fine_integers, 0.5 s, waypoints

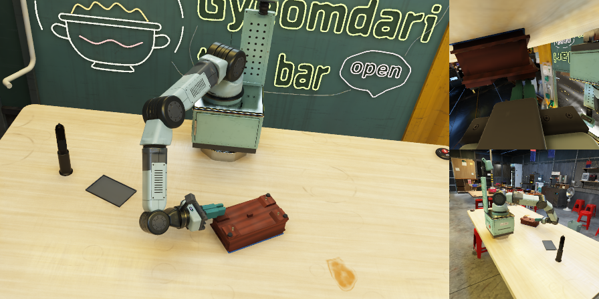R 452 0 856, -50 85 -16, -86 -51 0, 6. Camera 1511 -35 1917, -79 2 -61, -4 99 9
45185,20,85622,-17350,9934,14791,620

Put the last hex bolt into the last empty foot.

45173,31,85151,-17355,9933,14790,29
